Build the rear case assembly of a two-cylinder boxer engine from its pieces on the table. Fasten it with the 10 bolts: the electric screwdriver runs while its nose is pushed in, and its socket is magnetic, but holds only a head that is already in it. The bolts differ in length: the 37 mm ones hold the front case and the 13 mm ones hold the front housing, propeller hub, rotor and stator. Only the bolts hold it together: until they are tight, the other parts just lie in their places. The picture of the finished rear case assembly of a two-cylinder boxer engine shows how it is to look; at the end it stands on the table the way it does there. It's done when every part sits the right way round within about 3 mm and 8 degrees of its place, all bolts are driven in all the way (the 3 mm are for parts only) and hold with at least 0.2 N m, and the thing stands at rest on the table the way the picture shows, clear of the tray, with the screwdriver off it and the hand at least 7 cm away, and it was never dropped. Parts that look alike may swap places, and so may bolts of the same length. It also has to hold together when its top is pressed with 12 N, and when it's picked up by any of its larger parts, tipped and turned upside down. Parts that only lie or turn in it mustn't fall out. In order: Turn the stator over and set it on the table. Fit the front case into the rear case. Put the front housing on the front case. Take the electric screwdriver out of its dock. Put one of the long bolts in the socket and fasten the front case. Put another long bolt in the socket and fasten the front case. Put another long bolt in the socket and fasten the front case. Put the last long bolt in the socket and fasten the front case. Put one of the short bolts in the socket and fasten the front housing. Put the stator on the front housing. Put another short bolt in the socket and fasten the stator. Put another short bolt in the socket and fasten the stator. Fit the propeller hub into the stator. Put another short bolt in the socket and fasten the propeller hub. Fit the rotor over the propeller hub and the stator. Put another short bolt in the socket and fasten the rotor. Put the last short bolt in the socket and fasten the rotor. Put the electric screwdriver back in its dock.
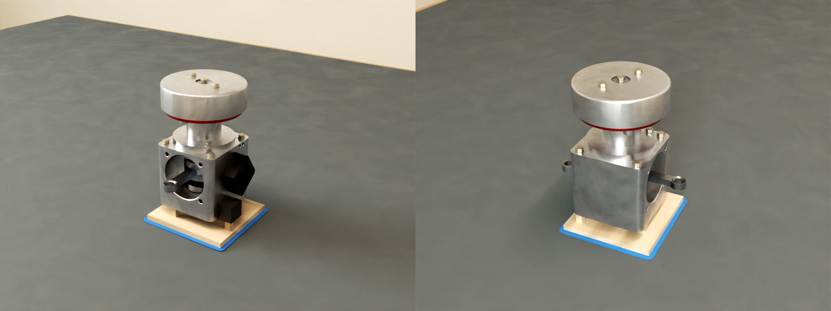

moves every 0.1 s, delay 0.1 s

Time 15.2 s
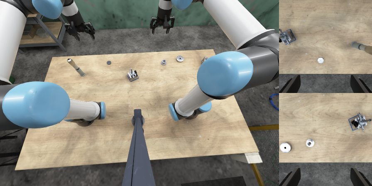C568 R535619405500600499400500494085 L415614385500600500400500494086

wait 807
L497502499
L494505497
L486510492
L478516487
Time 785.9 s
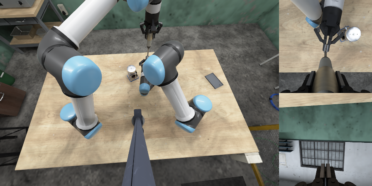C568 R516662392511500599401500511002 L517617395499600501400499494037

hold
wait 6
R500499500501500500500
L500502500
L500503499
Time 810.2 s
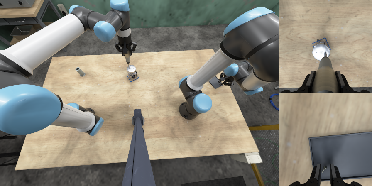C568 R682699353500600500466500594015 L478633374499600501400499494037

R510490504
R507493503 L500504499
hold
hold
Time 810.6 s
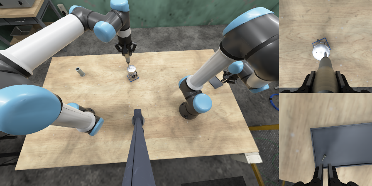C568 R686695354500600500466500594008 L478633374499600502400499494037

L500504500
hold
hold
hold
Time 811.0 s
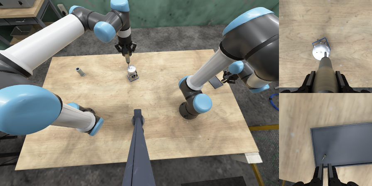C568 R686695354500600500466500594008 L478634374499600501400499494037

hold
hold
hold
hold
hold
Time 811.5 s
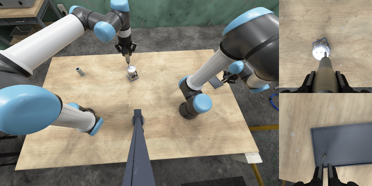C568 R686695354500600500466500594008 L478634374499600501400499494037

hold
hold
hold
hold
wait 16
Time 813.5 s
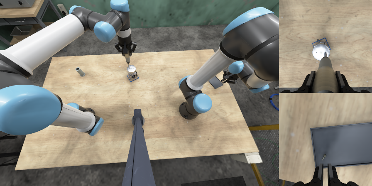C568 R686695354500600500466500594008 L478634374499600501400499494037

hold
hold
hold
hold
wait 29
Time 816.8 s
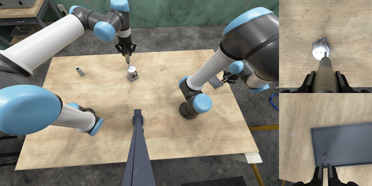C568 R686695354500600500466500594008 L478634374499600501400499494037

hold
hold
hold
hold
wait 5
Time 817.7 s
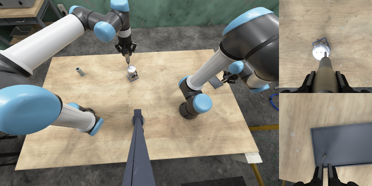C568 R686695354500600500466500594008 L478634374499600501400499494037

hold
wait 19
R500500500500502500500 L500501500
R500500499500506500500 L500498500
R501500498500514500500 L501492500
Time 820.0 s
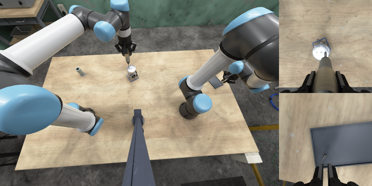C568 R686695354500600500469500595008 L478633374499600501400499494037

R501500497500521500500 L502484501
R500500497500523500500 L505474503
R500499497500522500500 L508471505
R501500498500517500500 L514469508
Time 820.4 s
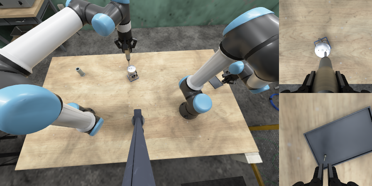C568 R686695353500600500499500600008 L480625374500600502400500494037

R501500498500511500500 L520468510
R500500499500506500500 L526472513
L528480516
L532488518
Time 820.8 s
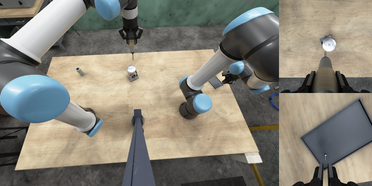C568 R686695352500600500514500599008 L489613379499600501400499494037

L535494520
L536496521
L536495521
L534493518
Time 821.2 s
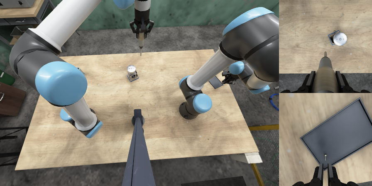C568 R686695352500600500514500599008 L505609388499600501400499494037

L529492515
L521493512
L513496508
L506497504
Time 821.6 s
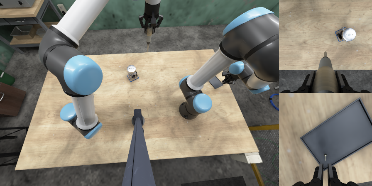C568 R686695352500600500514500599008 L516607394499600501400499494037

hold
L500499500
L500499500
hold
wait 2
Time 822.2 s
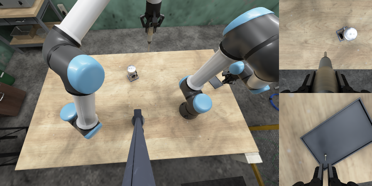C568 R686695352500600500514500599008 L517607395499600501400499494037

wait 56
R498503500
R496507501500500500503
R493510501500499500500
R493511501
R495510501
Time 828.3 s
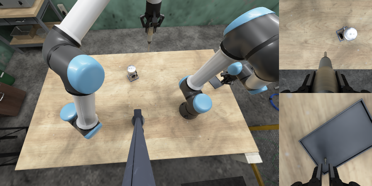C568 R684698353500600500513500599011 L517607395499600501400499494037

R498507500
R499505500
R500504500
R500503500
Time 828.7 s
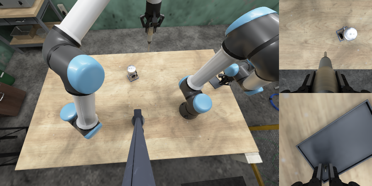C568 R683701353500600500513500599011 L517607395499600501400500494037

R500502500
hold
R500501500
R500500500500499500496
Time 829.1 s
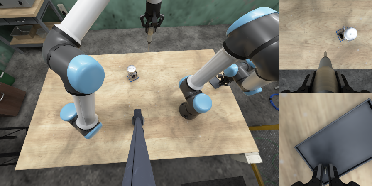C568 R683702353500600500513500599011 L517607395499600501400500494037

hold
hold
hold
hold
R500500500500500500497
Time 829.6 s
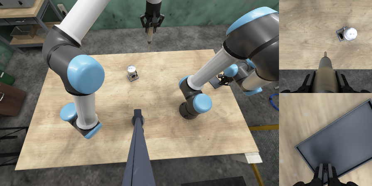C568 R683702353500600500512500599006 L517607395499600501400499494037

hold
R500498501
R499496501
R498497503
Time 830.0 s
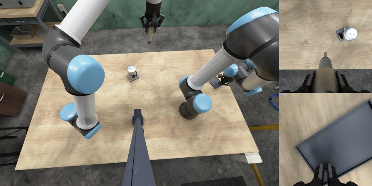C568 R683702353500600500512500599006 L517607395499600501400499494037

R496500505
R497502503
R499503501
hold
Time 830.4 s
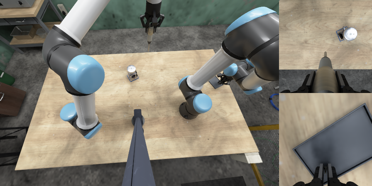C568 R682702354500600500512500599006 L517607395499600501400499494037

R500501500500500500505
R500500500
hold
hold
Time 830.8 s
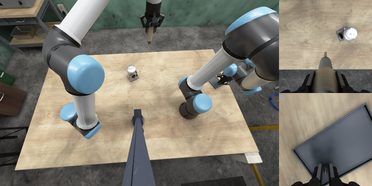C568 R682702354500600500512500599011 L517607395499600501400500494037

hold
R500497500
R501493500
R503488499501500500503
R506485499500500501503
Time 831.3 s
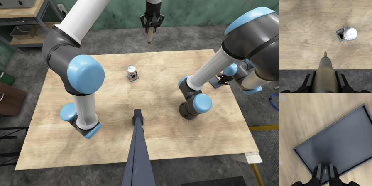C568 R682701354500600500512500599011 L517607395499600501400499494037

R507487499500501501495
R506491500
R503496500500500500500
hold
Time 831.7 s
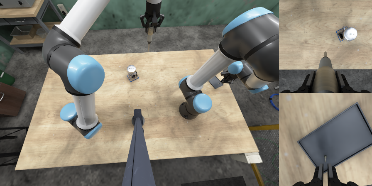C568 R685695354499600501513499599007 L517607395499600501400499494037

hold
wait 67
R500502500
R500506500
R500510500
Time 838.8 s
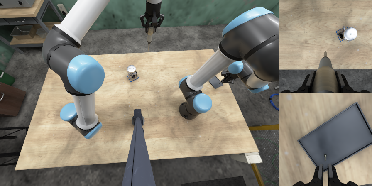C568 R685696354499600500513500599007 L517607395499600501400500494037

R500513500500499500500
R501513500
R500511499
R500506500
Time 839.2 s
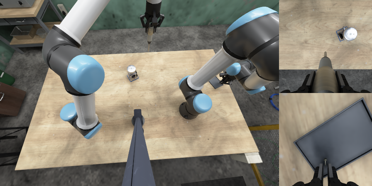C568 R685701354499600500512500599007 L517607395499600501400500494037

R500503500
R500502500
hold
hold
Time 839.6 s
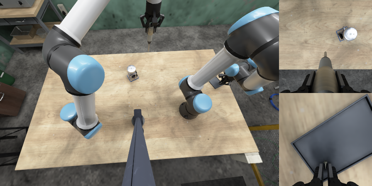C568 R685703354499600500512500599007 L517607395499600501400500494037

hold
hold
hold
R500500500500500500495
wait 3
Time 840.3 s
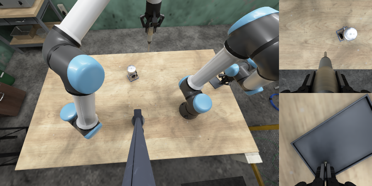C568 R685703354499600500512500599002 L517607395499600501400499494037

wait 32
R500499500
R500496500
R497492501
R490488503499499502500
R481486505499498505500
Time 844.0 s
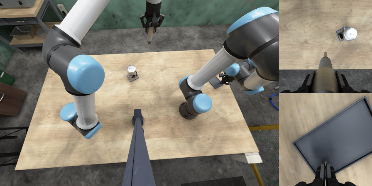C568 R684701354499600500512500599002 L517607395499600501400499494037

R470486508498497508500
R460488510498496511500
R455490511497496512500
R452490511497496512500
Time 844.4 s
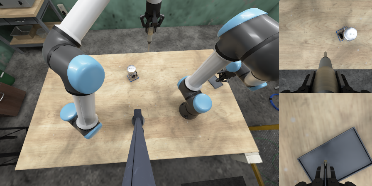C568 R672695357489599498507503600002 L517607395499600501400499494037

R452490512497496513500
R453490513498496513500
R455490512498496513500
R455490511498496513500
